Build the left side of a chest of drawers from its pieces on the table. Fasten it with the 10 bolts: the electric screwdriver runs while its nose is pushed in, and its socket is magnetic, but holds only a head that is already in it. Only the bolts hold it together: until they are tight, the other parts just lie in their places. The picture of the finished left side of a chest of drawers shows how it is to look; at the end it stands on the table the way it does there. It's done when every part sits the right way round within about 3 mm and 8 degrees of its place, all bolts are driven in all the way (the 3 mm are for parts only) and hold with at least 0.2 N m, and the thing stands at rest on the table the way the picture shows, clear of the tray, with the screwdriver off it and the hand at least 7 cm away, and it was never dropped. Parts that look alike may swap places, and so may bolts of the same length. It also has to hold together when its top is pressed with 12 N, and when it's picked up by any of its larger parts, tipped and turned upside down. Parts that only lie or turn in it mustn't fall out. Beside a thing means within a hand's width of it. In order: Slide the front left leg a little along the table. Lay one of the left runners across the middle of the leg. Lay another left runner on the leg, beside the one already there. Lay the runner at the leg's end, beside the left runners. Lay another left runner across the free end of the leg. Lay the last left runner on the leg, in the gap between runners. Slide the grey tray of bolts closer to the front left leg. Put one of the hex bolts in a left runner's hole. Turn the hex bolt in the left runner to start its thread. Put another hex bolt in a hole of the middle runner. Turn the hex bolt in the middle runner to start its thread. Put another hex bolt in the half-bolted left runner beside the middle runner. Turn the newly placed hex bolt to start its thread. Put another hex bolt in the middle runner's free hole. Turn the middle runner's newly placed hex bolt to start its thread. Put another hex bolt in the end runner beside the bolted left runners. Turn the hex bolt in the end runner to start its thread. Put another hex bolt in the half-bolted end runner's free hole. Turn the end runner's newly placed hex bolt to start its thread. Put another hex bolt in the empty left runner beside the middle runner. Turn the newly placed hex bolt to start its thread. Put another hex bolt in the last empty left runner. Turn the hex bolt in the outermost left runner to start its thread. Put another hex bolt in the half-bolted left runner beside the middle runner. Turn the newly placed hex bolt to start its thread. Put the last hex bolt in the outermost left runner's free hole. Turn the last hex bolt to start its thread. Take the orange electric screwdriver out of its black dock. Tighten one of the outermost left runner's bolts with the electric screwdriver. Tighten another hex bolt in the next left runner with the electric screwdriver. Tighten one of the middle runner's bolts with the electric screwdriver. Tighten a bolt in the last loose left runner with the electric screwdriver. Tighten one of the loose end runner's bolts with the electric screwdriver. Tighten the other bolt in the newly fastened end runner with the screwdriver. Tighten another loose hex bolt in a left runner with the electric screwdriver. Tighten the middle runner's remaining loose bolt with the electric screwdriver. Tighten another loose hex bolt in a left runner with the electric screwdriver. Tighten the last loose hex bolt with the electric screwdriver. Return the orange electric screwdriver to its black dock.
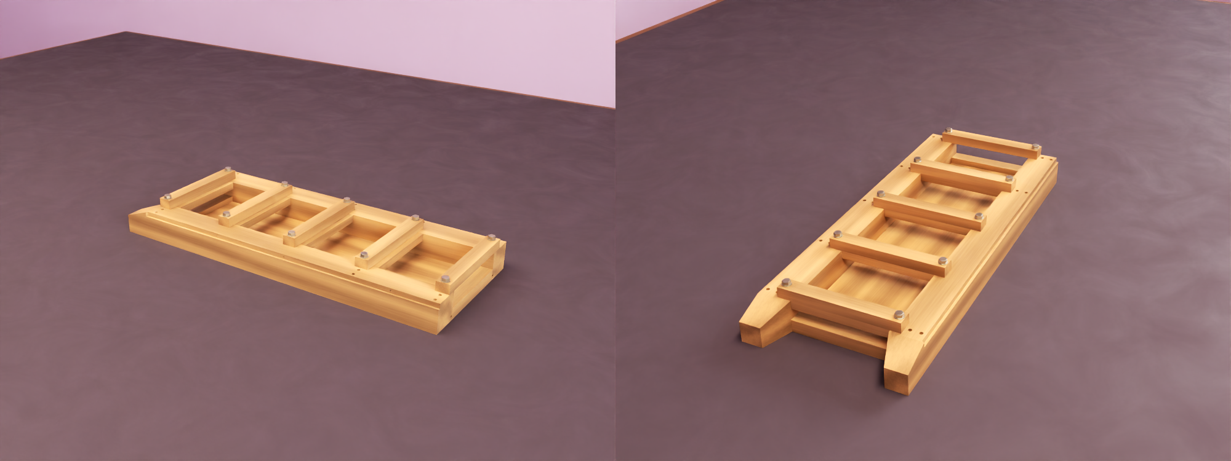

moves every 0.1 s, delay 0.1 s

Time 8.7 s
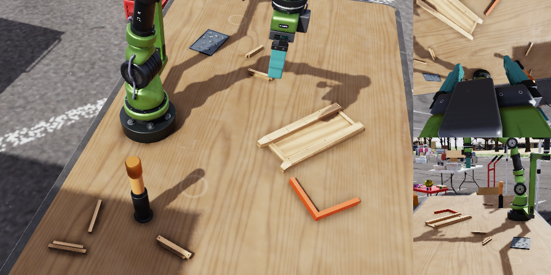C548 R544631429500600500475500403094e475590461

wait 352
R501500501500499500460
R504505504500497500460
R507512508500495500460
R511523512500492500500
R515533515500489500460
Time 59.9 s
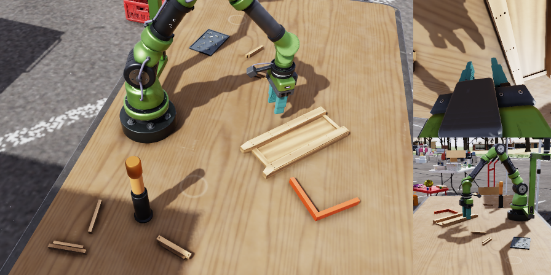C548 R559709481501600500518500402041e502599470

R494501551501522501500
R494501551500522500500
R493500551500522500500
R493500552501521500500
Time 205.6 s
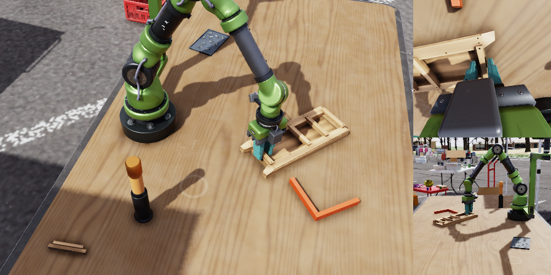C548 R546714432500600499415500447026e499599459

R499480493500498500516
R497476486500497500500
R494475477500496500500
R491478467500494501500
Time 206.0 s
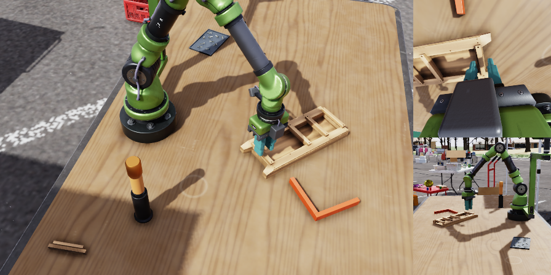C548 R545705428501600499417500445027e493596458

R489483460500493501500
R487489456500493500500
R486494454500493500500
R485498453500493500500
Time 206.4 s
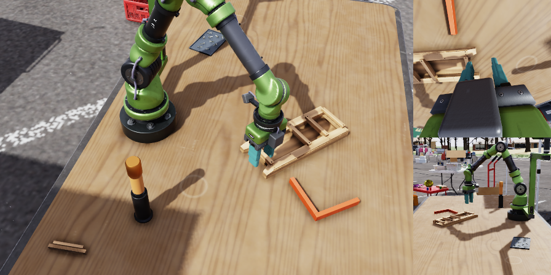C548 R539698410500600500423500436042e492596452

R484500452500493500500
R482499452500493500500
R480499453499493500500
R477499456499493500500
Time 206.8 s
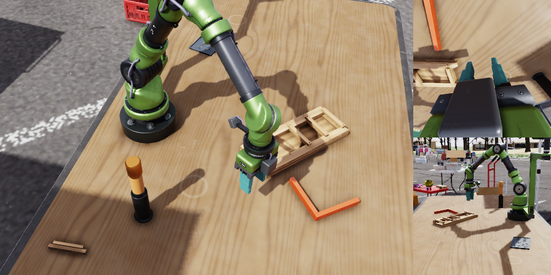C548 R532697389501600500430501429042e493600442

R473500458500493501500
R470501460500493500500
R467502462499493500500
R464501465499493500500
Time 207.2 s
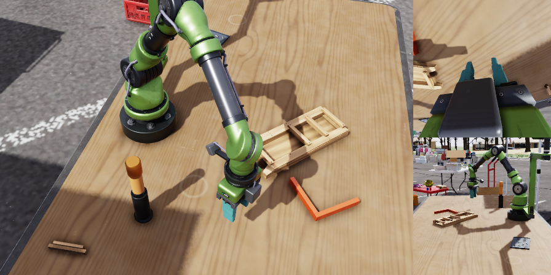C548 R519698371500600501438501422042e490603432

R461500469500493500500
R458500475500493500500
R455500481499493500500
R452499486499493500500
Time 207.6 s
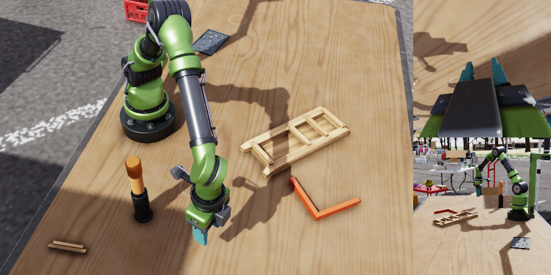C548 R501698359501600500447501415042e483604426

R450499490500493501500
R449500492500493501500
R448501495500493500500e490499497
R448501498500493500500e498501498
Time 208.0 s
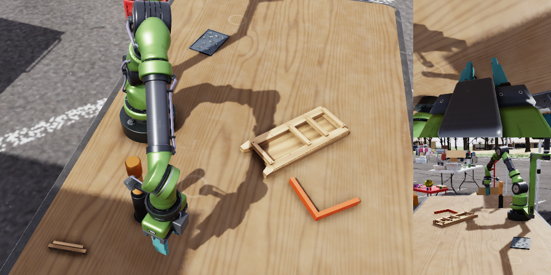C548 R479698355500600500456500410042e476603424

R449502502500493500500e499501498
R449503506500493501500e498501498
R449503509500493501500e497501498
R449502511500493500500e497502496
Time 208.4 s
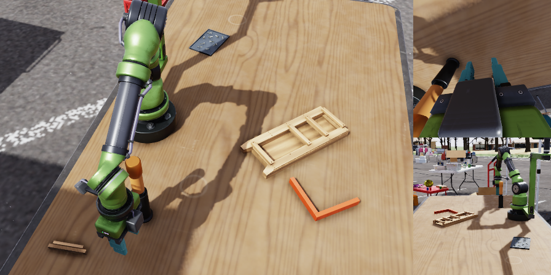C548 R457699357500600500466500406042e475604423

R449504510500493500500e497506492
R451509510500493501500e497510487
R456516509500493501500e497513483
R463523508500493500500e497516480
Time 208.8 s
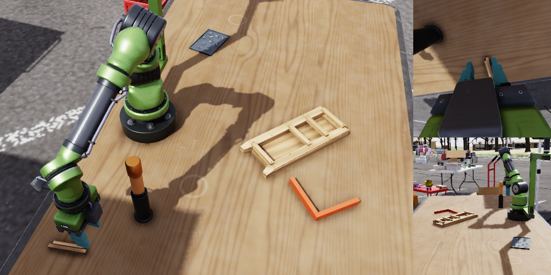C548 R435702362500600500476500403042e473608417

R472525507500495500500e498518481
R483524505500496500500e501517484
R491519502
R496512500500499501500e504510492
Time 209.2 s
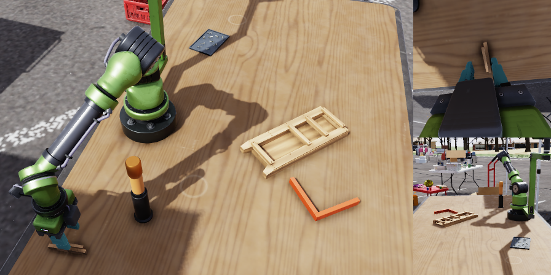C548 R425712365501600500483501401042e472615410

R499505500
R501502500
hold
hold
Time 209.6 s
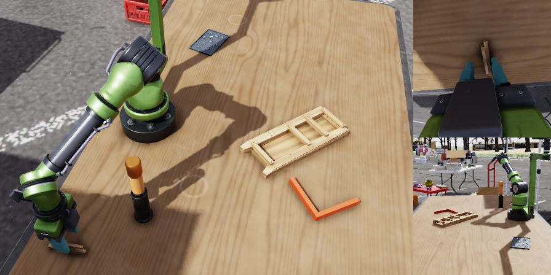C548 R424714365500600500484500401042e474616409

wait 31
R500503500
R499506499
R499509499
R500510500
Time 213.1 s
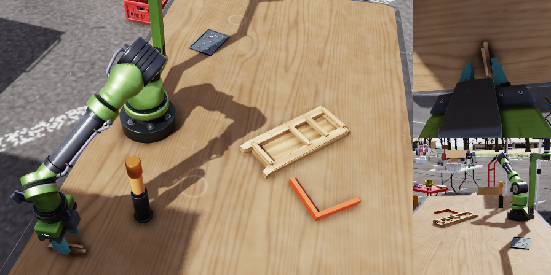C548 R424716364500600500483500401042e473618408

R501507502
R501502503
R501498504
R500497505
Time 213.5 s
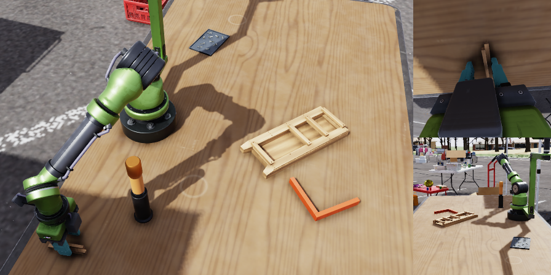C548 R424718365500600500484500401042e473617408

R501497506
R501497506
R501497506
R501498507
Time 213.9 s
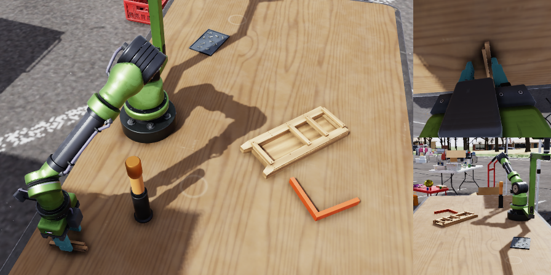C548 R425717368500600500484500401042e474615410

R501498507
R501498507500501500500
R501497506
R501497506500500500500
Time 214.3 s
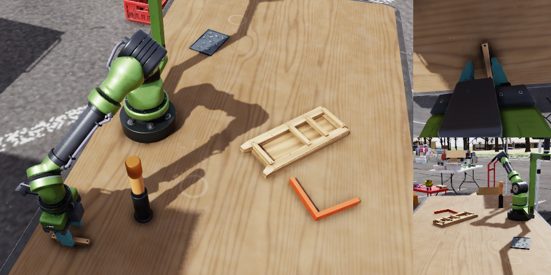C548 R425716371500600500483500401042e474613412

R500497503
R499496497
R499496493
R499497492
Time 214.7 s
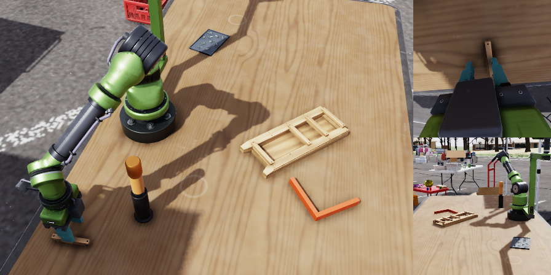C548 R425714371500600500483500401042e474613412

R499499494
hold
R500500500
hold
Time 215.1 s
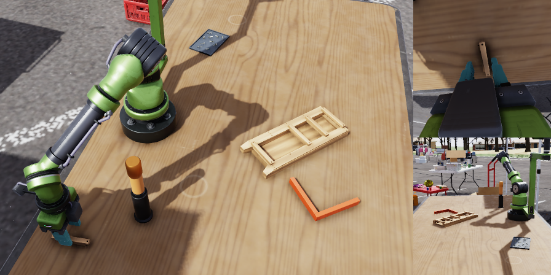C548 R425714369500600500483500401042e474613412

Re478487509
hold
hold
hold
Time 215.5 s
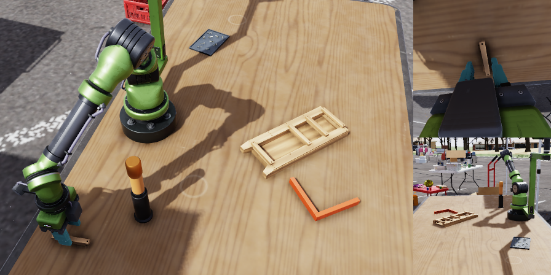C548 R425714369500600500483500401042e468610414

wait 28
R500501500
R500503498
R500507497
R499510497500499500500
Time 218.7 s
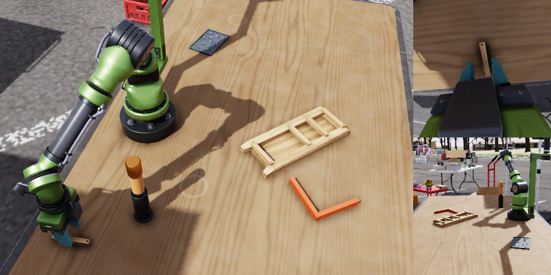C548 R425715368500600500483500401042e468611413

R499511497
R499509498
R500507499500500500465
R500503500
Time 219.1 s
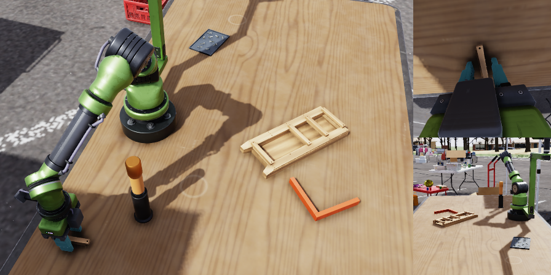C548 R424719368500600500484500401042e468614410

hold
hold
hold
hold
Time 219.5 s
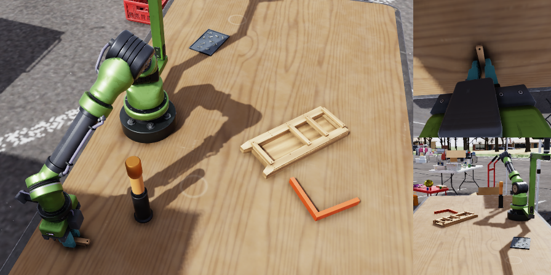C548 R424720368500600500484500401015e468614410

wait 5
Re504502499
hold
hold
hold
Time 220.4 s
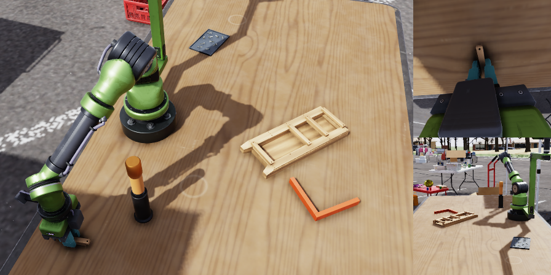C548 R425720368500600500484500401015e469614410

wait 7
R500498500
R500495500e505500501
R500489500
R501483500500501500500
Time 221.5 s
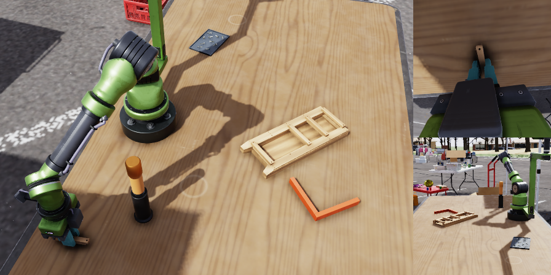C548 R425717368500600500484500401015e470614411

R501473499500502500500
R502464499500503500500
R503457500500504500500e506484519
R504453500500505499500
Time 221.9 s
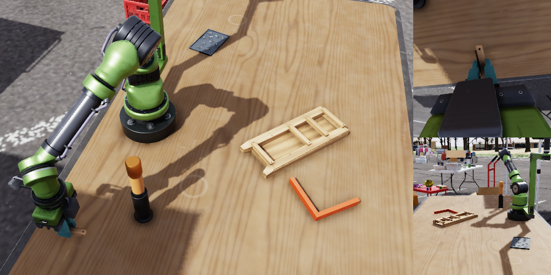C548 R425702367500600500479500402015e472607418

R506451500500505499500
R508450501500505499500
R512452502500505500500e505486523
R515454503500505500500
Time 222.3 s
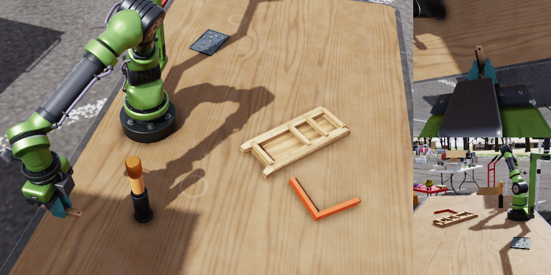C548 R429680368500600499472499404015e474600428

R522460505500505499500
R528467508500506499500
R535474510500506500500
R541480511500505499500
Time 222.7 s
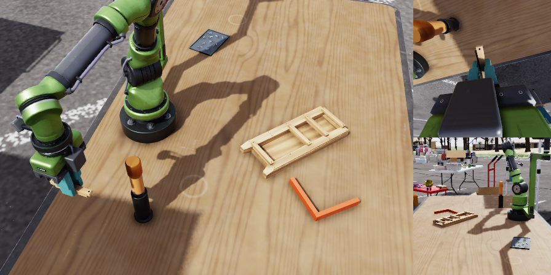C548 R441665371500600498464498407015e475594440

R545486511500505499500e502491529
R547490511500505499500
R549493513500505499500
R549494515500505499500
